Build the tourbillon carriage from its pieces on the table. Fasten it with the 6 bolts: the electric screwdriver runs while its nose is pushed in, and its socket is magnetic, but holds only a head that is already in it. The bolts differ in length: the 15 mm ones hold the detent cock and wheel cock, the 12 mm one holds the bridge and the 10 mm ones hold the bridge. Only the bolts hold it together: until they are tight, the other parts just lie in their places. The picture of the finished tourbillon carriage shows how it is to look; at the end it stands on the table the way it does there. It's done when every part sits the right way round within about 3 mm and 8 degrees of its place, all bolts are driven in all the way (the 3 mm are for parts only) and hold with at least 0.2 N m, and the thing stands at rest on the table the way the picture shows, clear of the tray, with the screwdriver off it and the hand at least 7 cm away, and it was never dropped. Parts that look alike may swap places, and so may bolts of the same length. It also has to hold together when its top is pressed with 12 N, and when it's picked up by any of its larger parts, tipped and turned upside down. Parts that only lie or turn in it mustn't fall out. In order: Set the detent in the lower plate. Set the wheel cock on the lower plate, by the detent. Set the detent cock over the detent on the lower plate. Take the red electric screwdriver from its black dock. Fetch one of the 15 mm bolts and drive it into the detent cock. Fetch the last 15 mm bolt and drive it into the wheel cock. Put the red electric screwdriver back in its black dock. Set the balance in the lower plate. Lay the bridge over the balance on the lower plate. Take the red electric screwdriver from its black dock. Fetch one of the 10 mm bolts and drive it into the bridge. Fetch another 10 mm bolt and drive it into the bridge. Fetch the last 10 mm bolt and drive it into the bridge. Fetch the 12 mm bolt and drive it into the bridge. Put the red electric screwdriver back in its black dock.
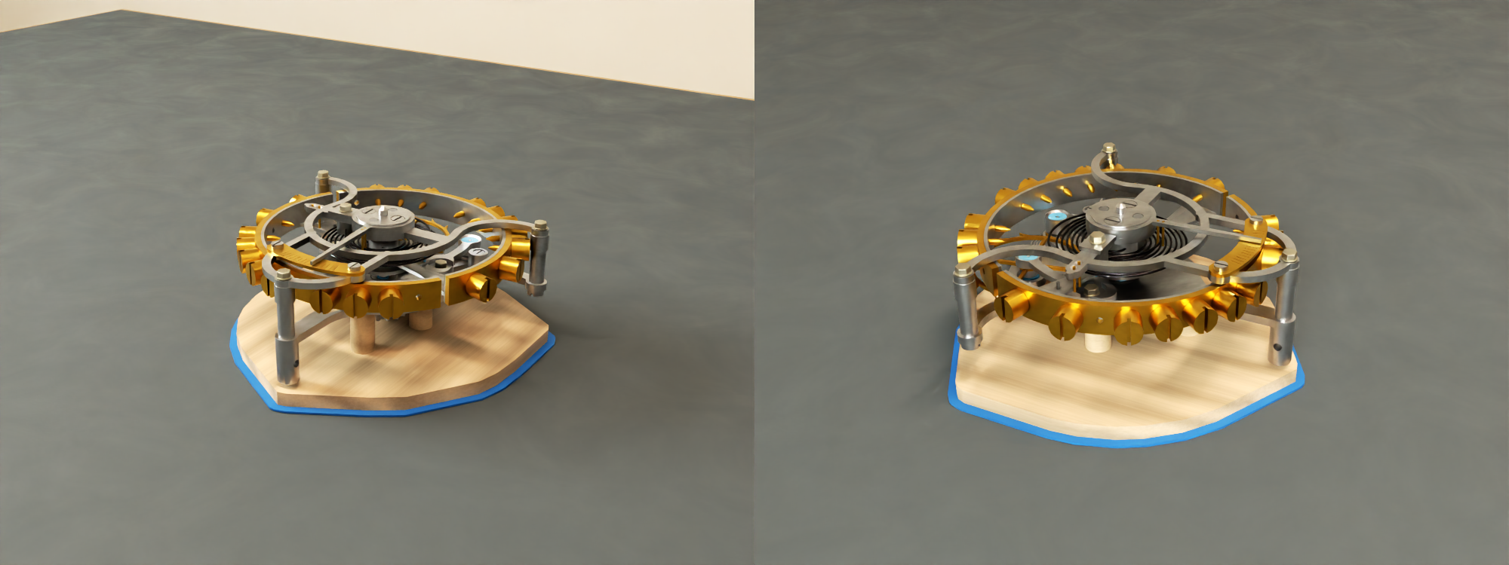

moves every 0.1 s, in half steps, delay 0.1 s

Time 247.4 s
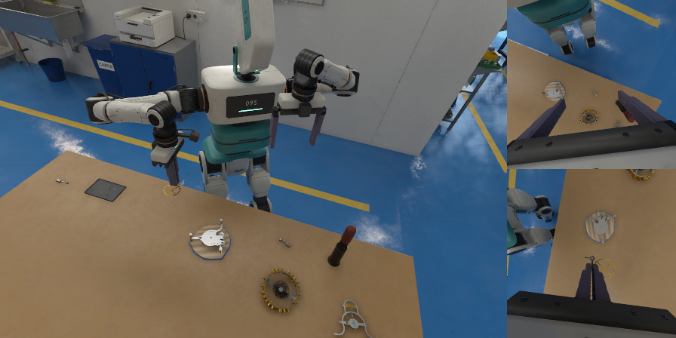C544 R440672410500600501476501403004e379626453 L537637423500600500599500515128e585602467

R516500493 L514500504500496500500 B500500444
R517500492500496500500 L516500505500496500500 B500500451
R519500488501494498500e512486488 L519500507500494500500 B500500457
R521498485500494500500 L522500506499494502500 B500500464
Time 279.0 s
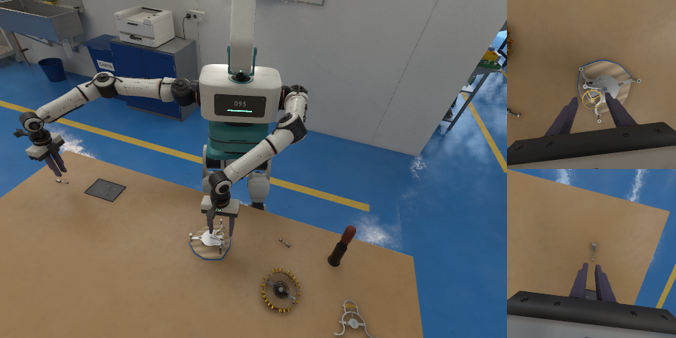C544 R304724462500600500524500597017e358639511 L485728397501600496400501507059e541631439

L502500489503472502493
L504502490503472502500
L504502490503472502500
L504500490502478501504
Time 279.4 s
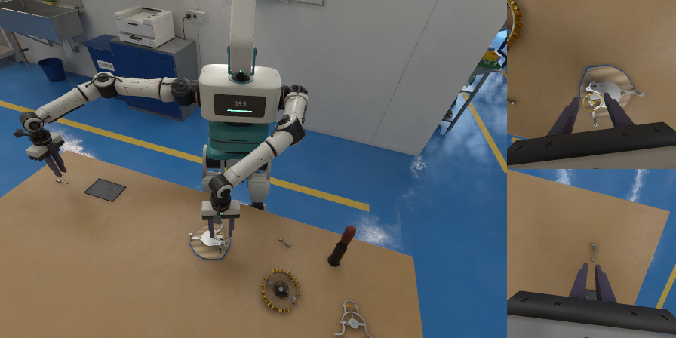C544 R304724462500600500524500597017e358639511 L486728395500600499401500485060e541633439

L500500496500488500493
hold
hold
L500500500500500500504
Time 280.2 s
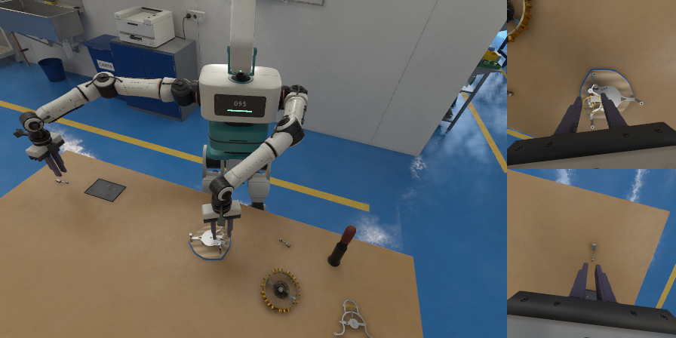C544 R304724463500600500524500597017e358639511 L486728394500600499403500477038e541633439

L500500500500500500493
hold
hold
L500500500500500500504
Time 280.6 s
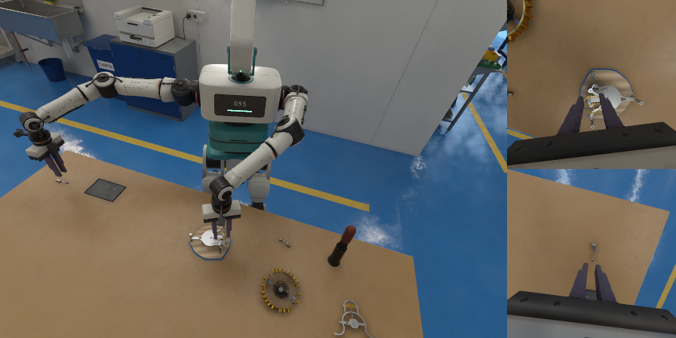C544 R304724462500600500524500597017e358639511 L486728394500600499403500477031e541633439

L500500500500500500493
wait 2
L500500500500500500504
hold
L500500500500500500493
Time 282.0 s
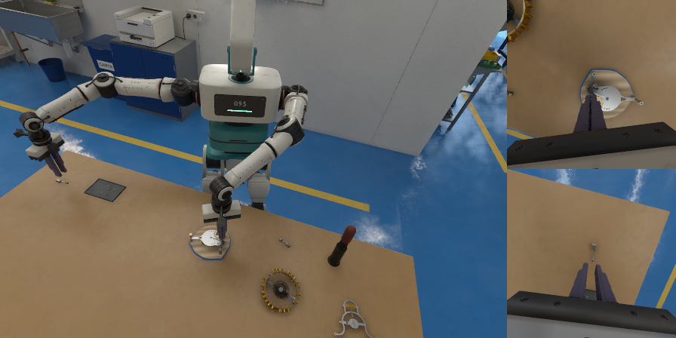C544 R304724462500600500524500597017e358639511 L486728394500600499403500477000e541633439

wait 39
L500502500
L500504500
L500506500
L500508500e504514498
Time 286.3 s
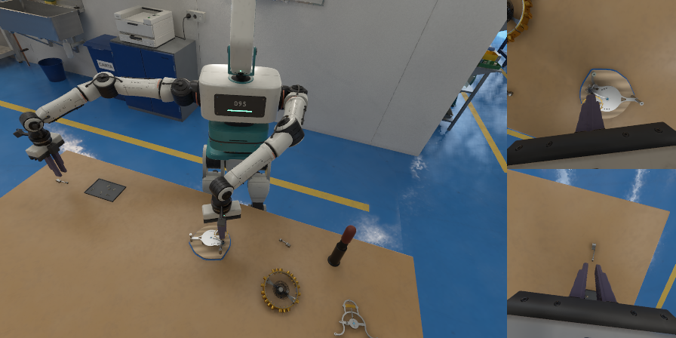C544 R304724462500600500524500597017e358639511 L486729394500600499403500477000e540634439

L500508500
L501506498
Le506510499
L500502500
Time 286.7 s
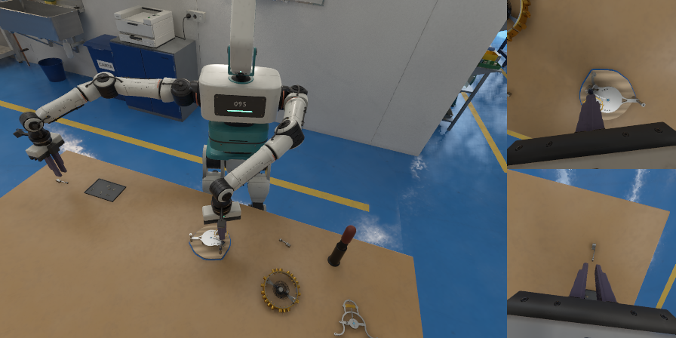C544 R304724463500600500524500597017e358640511 L486730394500600499403500477000e541636438

hold
hold
L499500502
L500502500
hold
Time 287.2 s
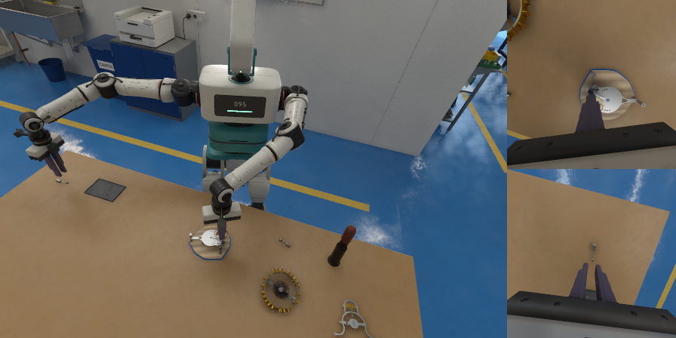C544 R304724462500600500524500597017e358640511 L486730394500600499403500477000e542637438

hold
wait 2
L499500502
hold
L500500500
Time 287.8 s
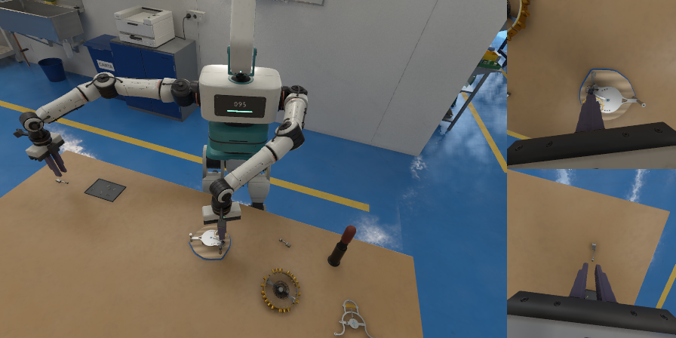C544 R304724463500600500524500597017e358640511 L486730394500600499403500477000e542637438

L501500498
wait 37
L500504500501502498500
L500510500502502492500
R500500500 L500516500501500498500
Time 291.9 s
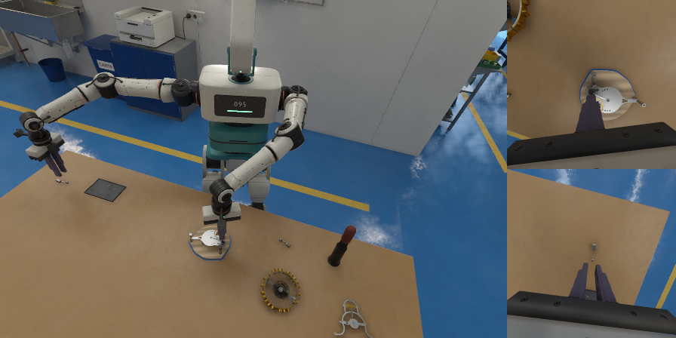C544 R304724463500600500524500597017e358640511 L486731394500600500403500477000e541637438

L500518500498500511500
L500518500499500509500
L500518500502500492500
L500520500502500492500
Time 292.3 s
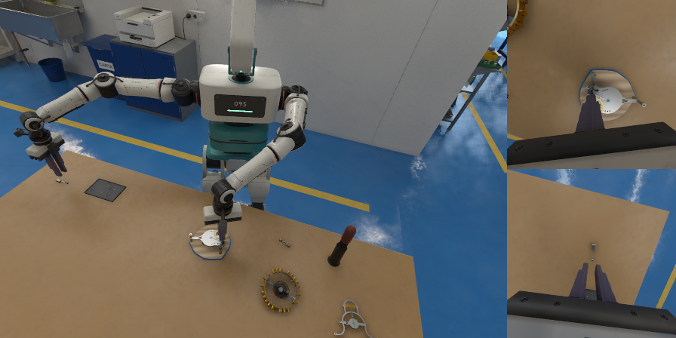C544 R304723463500600500524500597017e358640512 L486731394499600499403499477000e540638438

L502520501499500509500
L500518500499500509500
L500518500502500492500
L500518500502500492500
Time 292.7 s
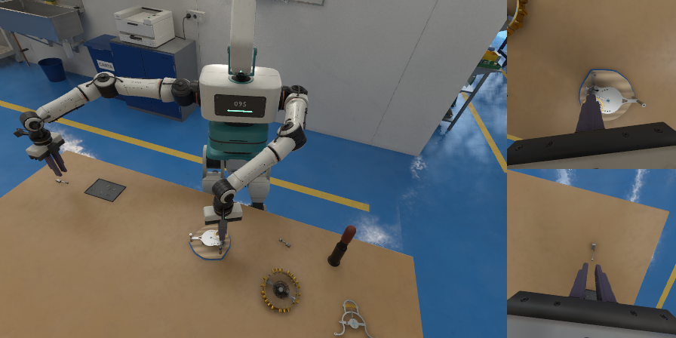C544 R304723463500600500524500597017e358640512 L486731394497600499403497477000e543638438

L502518501499500506500
hold
L500518500504500493500
L500518500502500492500
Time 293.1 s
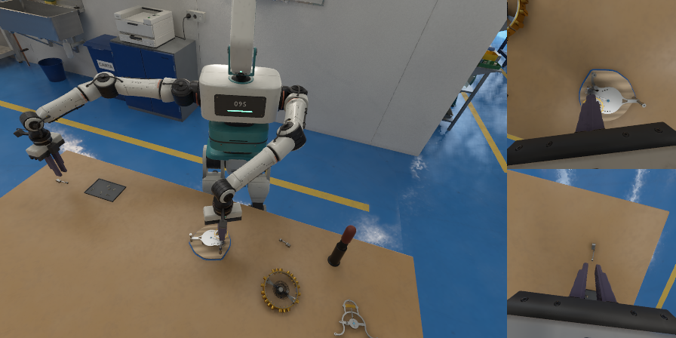C544 R304723463500600500524500597017e358640512 L486731394498600499403498477000e540638438

L502520501499500506500
hold
L500518500504502493500
L502518501504502490500
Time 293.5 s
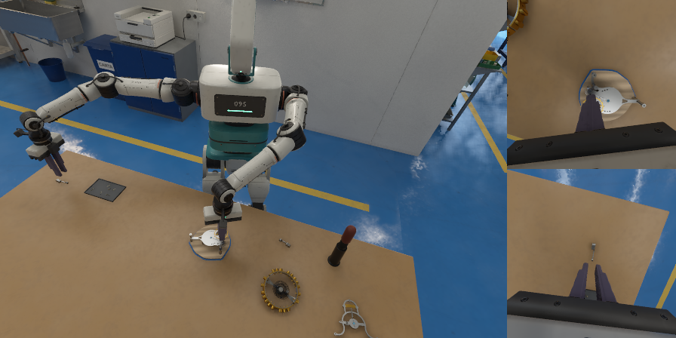C544 R304723463500600500524500597017e358640512 L486731394498600499403498477000e540638438

L502520501499500506500
L502520501499500509500
L500520500502500492500
L502520501502500492500
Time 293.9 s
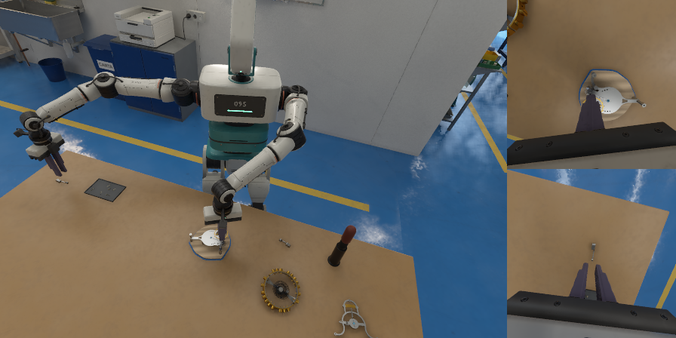C544 R304723463500600500524500597017e358640512 L486731394498600499403498477000e540638438

L502520501499500509500
L502518501500500507500
L502518501502500492500
L502520501502500492500
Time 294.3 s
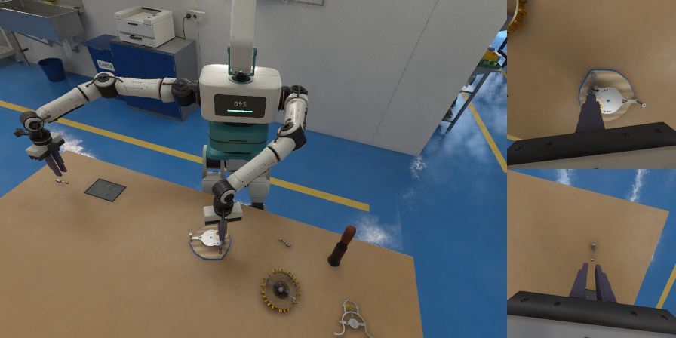C544 R304723463500600500524500597017e358640512 L486731394498600499403498477000e541638438

L502520501499500506500
L502520501500500507500
L502518501502500492500
L502518501502500492500
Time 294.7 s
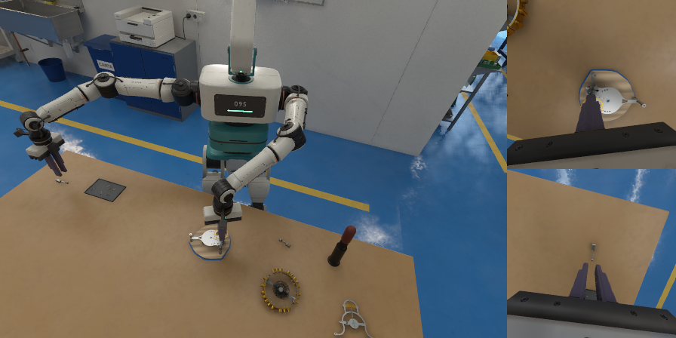C544 R304723463500600500524500597017e358640512 L486731394498600499403498477000e540638438

L502520501500500507500
hold
L502520501500500500500
L502520501501502494500
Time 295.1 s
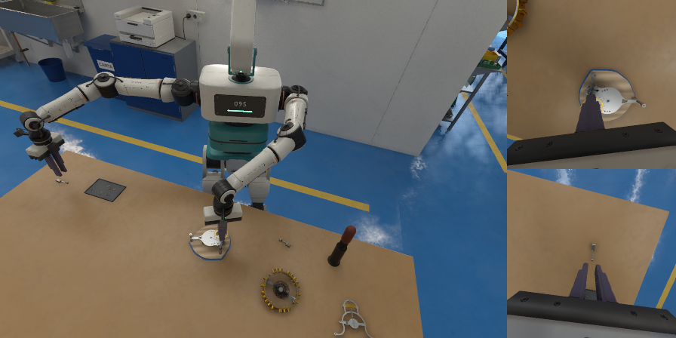C544 R304723463500600500524500597017e358640512 L486731394497600499403497477000e543638438

hold
hold
hold
Le517546496
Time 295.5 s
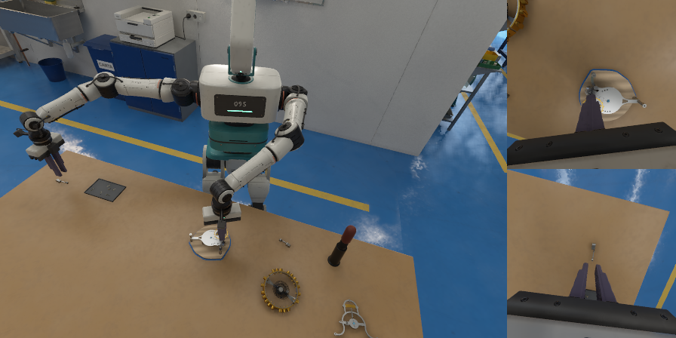C544 R304723463500600500524500597017e358640512 L486731394499600499403499478000e541638438

Re500496500
Le504522500
hold
hold
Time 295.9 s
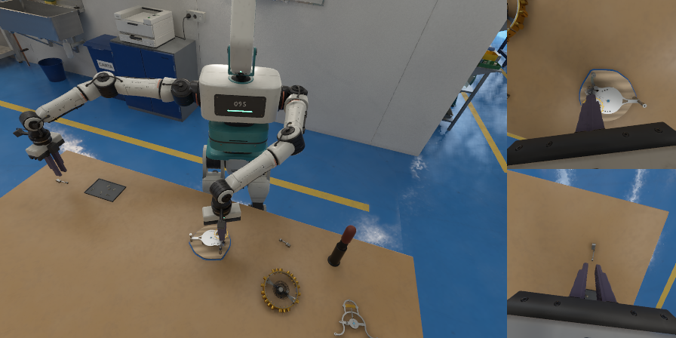C544 R304723463500600500524500597017e358638511 L486731394500600499402499478000e544642438

hold
hold
hold
hold
hold
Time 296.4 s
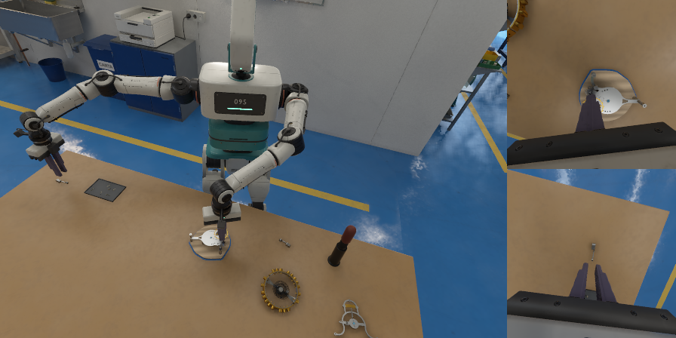C544 R304723463500600500524500597017e358637511 L486731394499600499403499478000e544643438

hold
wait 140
L501512503
L501490503
L501462503
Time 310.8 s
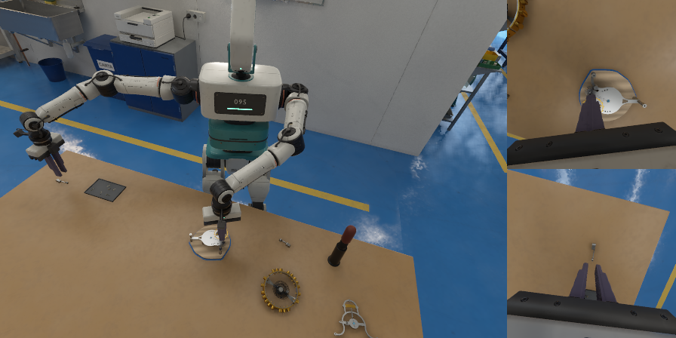C544 R304724463500600500524500597017e358637511 L486731394500600500403499478000e544643438

L500430500
L500414500
L501416498
L500426500
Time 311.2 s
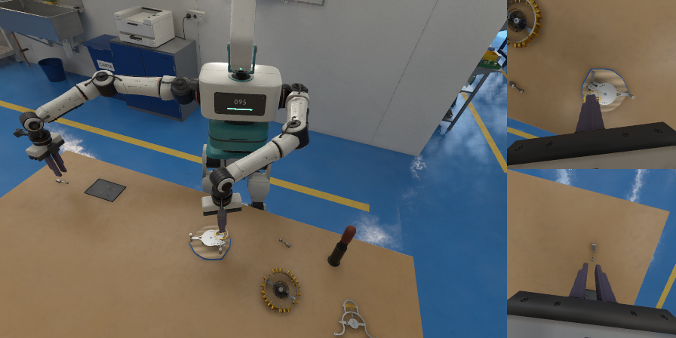C544 R304724463500600500524500597017e358637511 L486716394499600499403499478000e546635437

L499440502
L499456502
L500478500
hold
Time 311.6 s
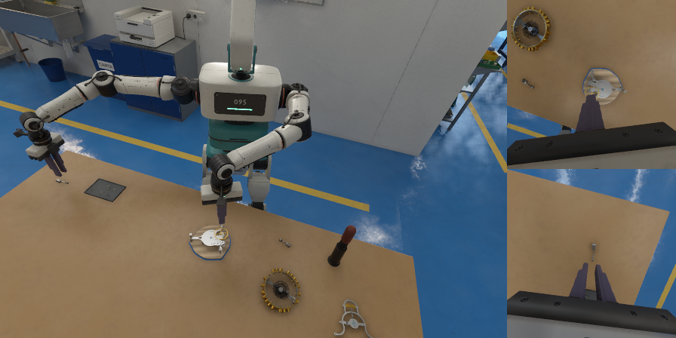C544 R304724463500600500524500597017e358637511 L486704394499600499403499478000e547628438

hold
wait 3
B500500499
R496500510500502500500 L493500500 B500500489
R489500538500506500500 L476500501500504500500 B500500472
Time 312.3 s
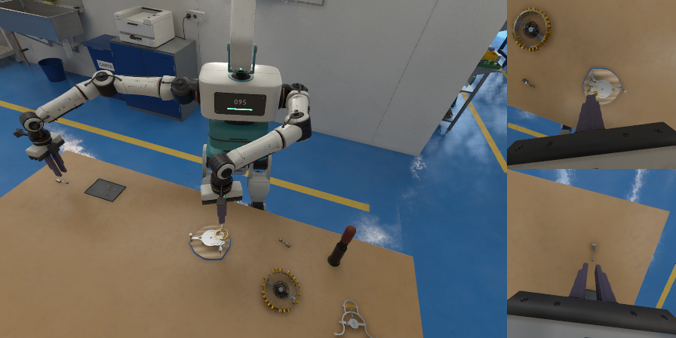C544 R303724463500600500524500597017e358637513 L486704394499600500402499478000e545627438

R479500572500510500500 L454500507500510500500 B500500456
R480502582500512500500 L446500511498512499500 B500500450
R489500556500508500500 L463500510498508499500 B500500455
R499498509 L496502500500502500500 B500500469
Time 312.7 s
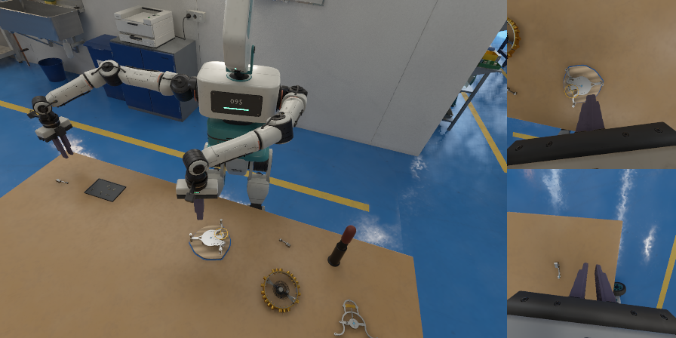C544 R295724499500600500541500591017e359634533 L463704398499600500400499495000e528629435

R506498456500494500500 L528502489500494500500 B500500487
R509500421500488500500 L548500483500488500500
R509500424502488501500 L547500484501490503500
R505500454 L531500491502494501500
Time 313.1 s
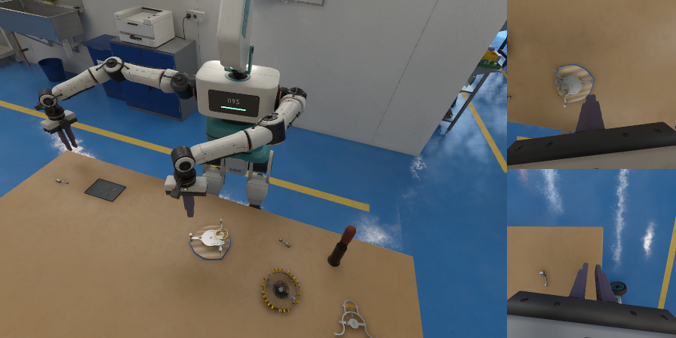C544 R295724501500600500542500591017e358636536 L461704399500600500400500497000e530628431

R503502480500498500500 L513500498
R500502493 L503500499
hold
hold
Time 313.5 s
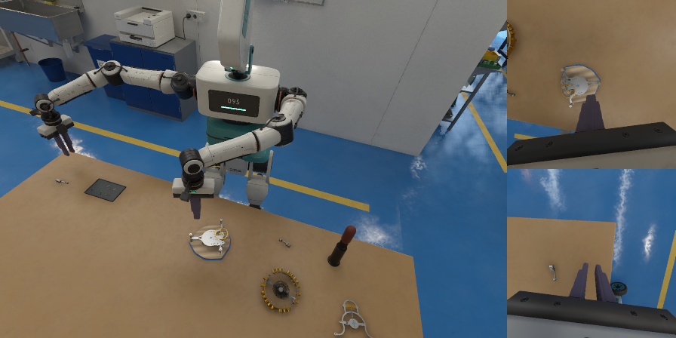C544 R296724497500600500541500591017e358637535 L464704398500600500400500495000e531628431

hold
L499500502
R500500500 L500500500
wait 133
R500500504 L497500501 B500500497
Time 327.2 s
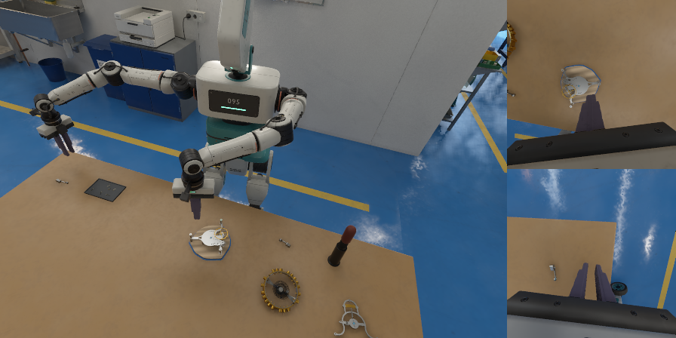C544 R296724497500600500541500591017e358637535 L464704398500600500400500495000e531628431

R497500512500502500500 L492500502500502500500 B500500491
R496500526500504500500 L485500505500504500500 B500500484
R495500535500506500500 L480500506500504500500 B500500478
R497500536 L477500507500506500500 B500500472
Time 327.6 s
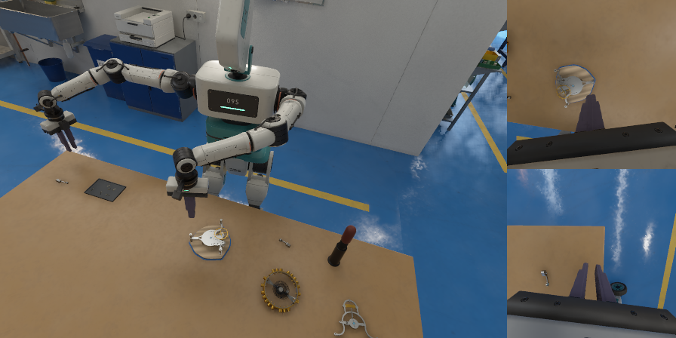C544 R294724511500600500547500588017e359636543 L455704400500600500400500502000e524628430

R500500535500504500500 L476500509500506500500 B500500466
R499500537500506500500 L478500510500504500500 B500500461
R501500536498506499500 L479500508500504500500 B500500456
R502500534500504500500 L479500508500504500500 B500500451
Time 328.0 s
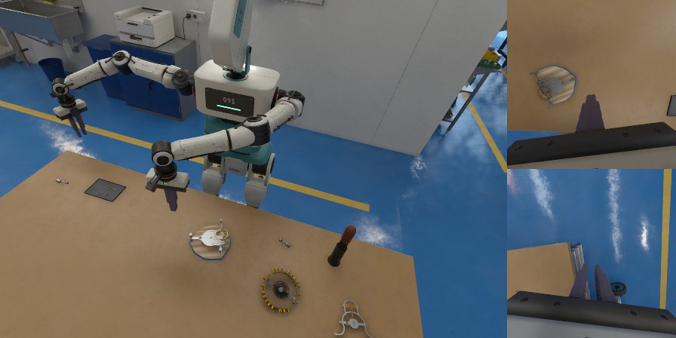C544 R294724538500600500558500581017e362634557 L439704407500600501401500515000e512629430

R503500533500504500500 L480500509497506501500 B500500446
R504500531500504500500 L484500511497506501500 B500500441
R506500532500504500500 L484498511500504500500 B500500437
R507500528500504500500 L484500511500504500500 B500500433
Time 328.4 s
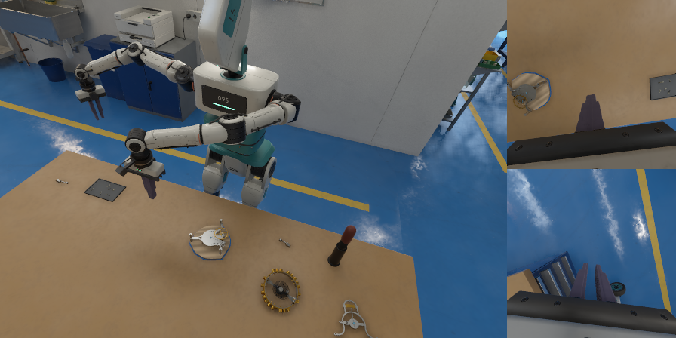C544 R303724585500600500576500565017e374632588 L412704424500600501408500538000e486630433

R508500526500504500500 L487500510 B500500429
R510498522500504500500e508502510 L488500512500502500500 B500500426
R510498518 L491500511500504500500 B500500424
R508500514500502500500 L492500509 B500500422
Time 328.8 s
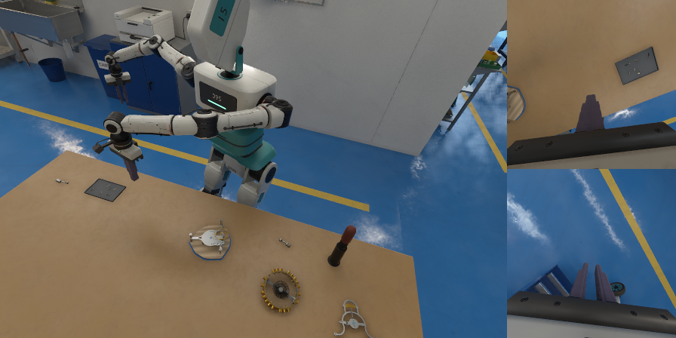C544 R324724632500600500590500544017e394631615 L389704448501600500420500560000e464632442

R508500514500504500500 L494498506499502502500 B500500420
R507500511 L496500507 B500500418
R506500509 L498500508502502501500 B500500417
R507500504 L498500508 B500500417
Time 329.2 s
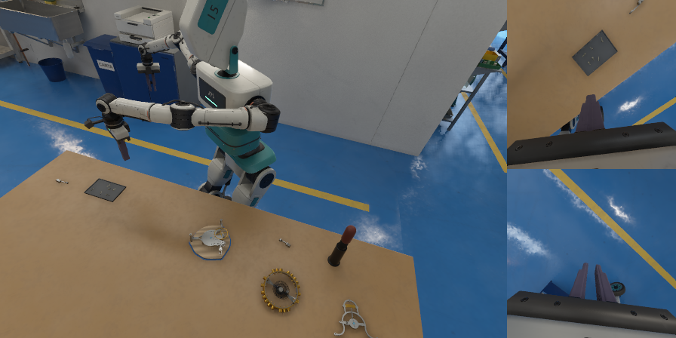C544 R359724674500600500598500518017e420631638 L373704479500600501439500579000e443632454

R505500503 L500502507500502500500 B500500417
R498500499 L500500500500500500500 B500500503
R491496488 L500504496 B500500502
R497502498 L501500506
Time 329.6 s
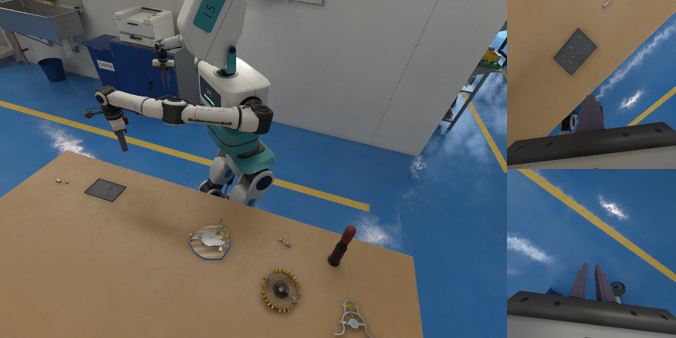C544 R367723681499600500599501513017e427631642 L370704484500600501443499582000e440632457

R506504509 L499498509
R505500503
R499498497
L501502503
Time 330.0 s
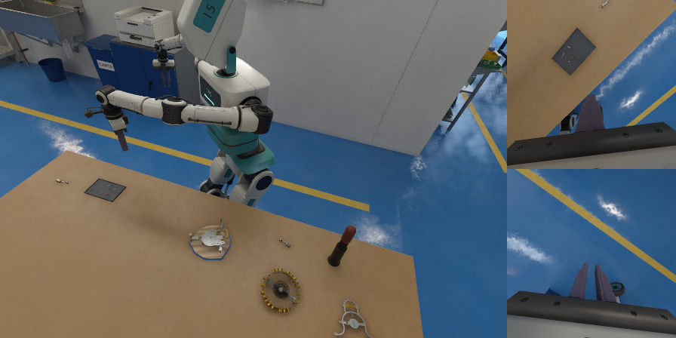C544 R368724682500600500599500513017e427631643 L370703485500600501443499582000e440632457

hold
hold
R499500497
R500500500 L500500500500500500500
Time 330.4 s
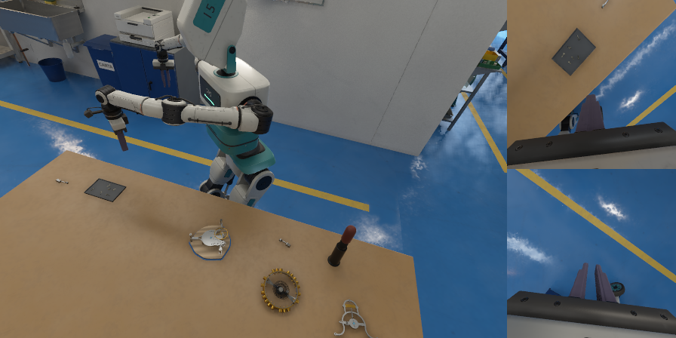C544 R368724682500600500599500513017e427631643 L370703485500600501443499582000e439632457

hold
hold
hold
hold
R500500500 L500500500
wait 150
L511500490
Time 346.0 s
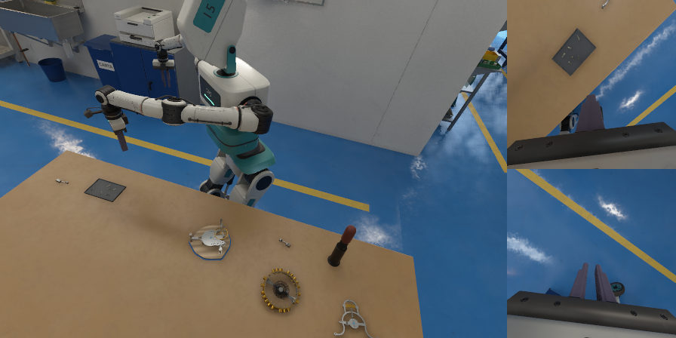C544 R368724682500600500599500513017e427631643 L370703485500600501443499582000e439632457

L526498474
L541496452
L554496439
L562496433
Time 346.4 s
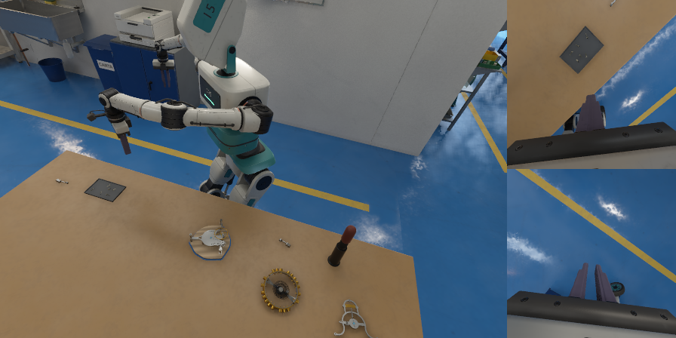C544 R368724682500600500599500513017e427631643 L378703476499600501443499582000e444628440

L566494430
L567496429
L568498427
L568498427
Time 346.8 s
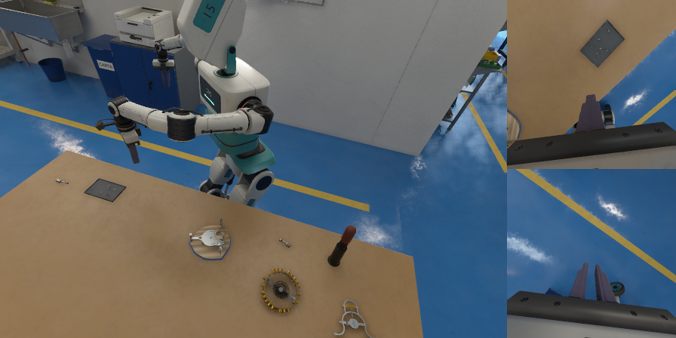C544 R368724682500600500599500513017e427631643 L393702460499600501443499582000e456624420

L567496426
L566496423
L568496424
L567496426
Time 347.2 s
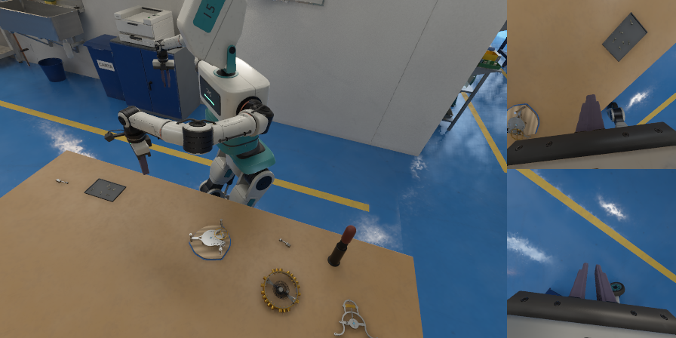C544 R368724682500600500599500513017e427631643 L408701444499600501443499582000e472623405

L566496428498500499500e576492457
L565496429
L562496433
L557498439
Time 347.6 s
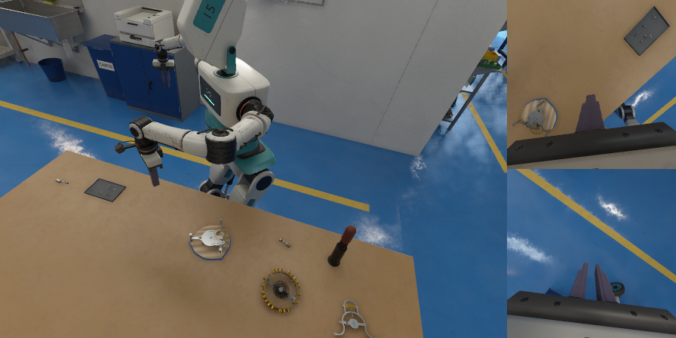C544 R368724682500600500599500513017e427631643 L422700428499600501443499582000e490622396

L549498448
L540498459
L531498465
L519500477
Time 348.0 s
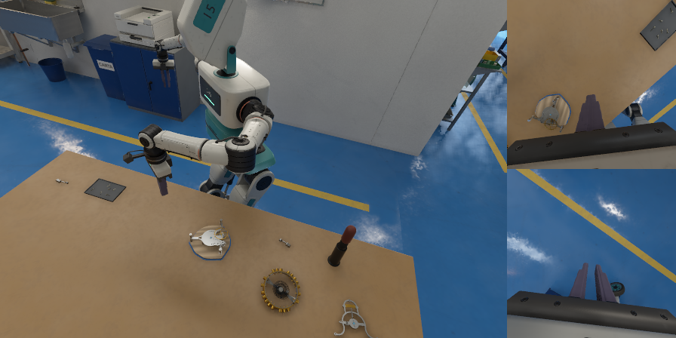C544 R368724682500600500599500513017e427631643 L430700419499600501443499582000e500624393

hold
hold
hold
hold
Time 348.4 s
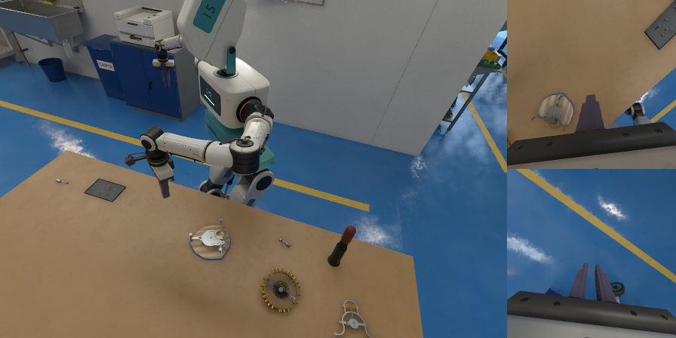C544 R368724682500600500599500513017e427631643 L432700417499600500443499582000e503624392

hold
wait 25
B500500502
R494500494 L507500497500498500500 B500500508
R482500484500496500500 L514500492500496500500 B500500517
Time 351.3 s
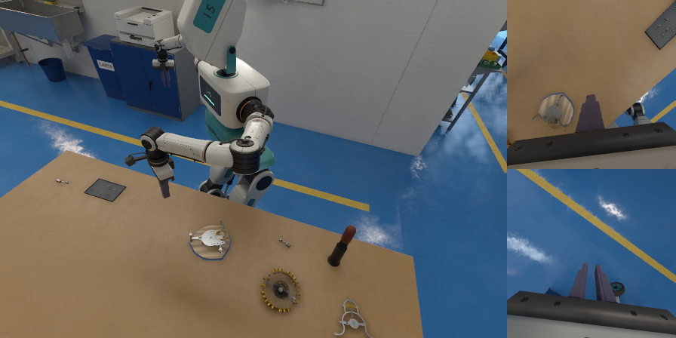C544 R366724681500600500599500514017e426631642 L434700416500600500442500581000e505624392

R467500470500494500500 L523500486500494500500 B500500528
R458500462500492500500 L531500484500492500500 B500500538
R456500457500492500500 L534500483500492500500 B500500547
R461500457500492500500 L534500486500492500500 B500500555
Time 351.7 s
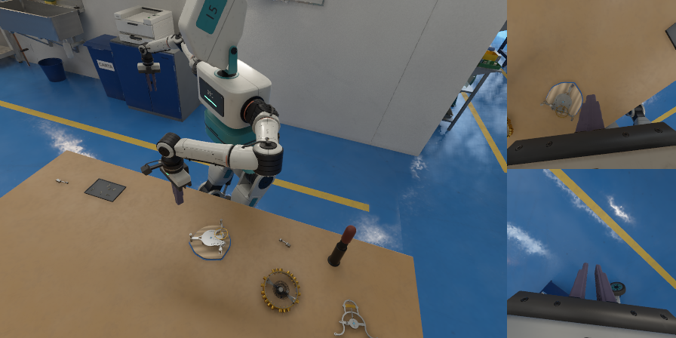C544 R342724656500600500595500530017e409633631 L453700408499600500429500571000e526626394

R467500458502492501500 L532500489500492500500 B500500562
R472500462502492501500 L529500492500494500500 B500500567
R479500466500494500500 L525500494501494498500 B500500572
R483500471500496500500 L521500496 B500500575
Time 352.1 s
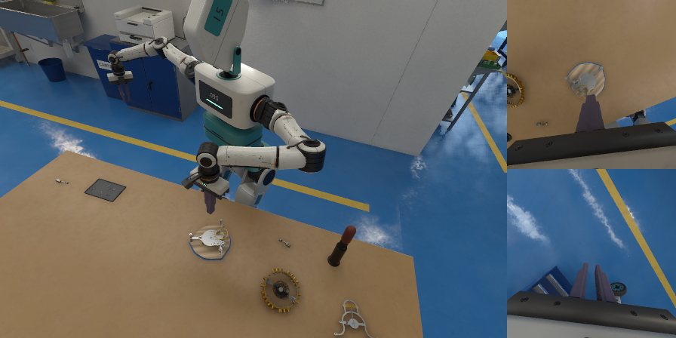C544 R313724613500600500584500554017e386636608 L484700400499600500413499550000e559627405

R487500476500496500500 L517500499500496500500 B500500577
R493500484 L512500500 B500500578
R498500492 L506500501 B500500577
R498500499 L502500501 B500500574
